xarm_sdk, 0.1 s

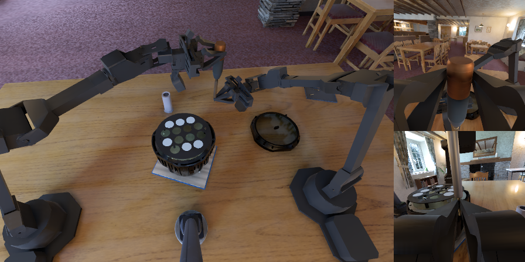R 378 -128 202, -33 94 -5, 94 33 -3, 2. L 375 -121 384, 14 -99 -6, -99 -14 -1, 31. Head -6 54. Camera -87 -8 659, 59 -6 -81, -10 -99 0
right.set_servo_cartesian([378.3, -127.5, 201.7, -151.8, -86.7, 81.0])
right.set_gripper_position(22)
left.set_servo_cartesian([374.5, -120.6, 384.4, -173.1, -86.4, -88.8])
left.set_gripper_position(393)
head.move(-5.9, 53.9)

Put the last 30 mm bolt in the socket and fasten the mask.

right.set_servo_cartesian([378.3, -127.5, 201.7, -161.6, -86.9, 90.8])
right.set_gripper_position(0)
left.set_servo_cartesian([374.6, -120.6, 384.4, -174.8, -86.5, -87.2])
left.set_gripper_position(331)
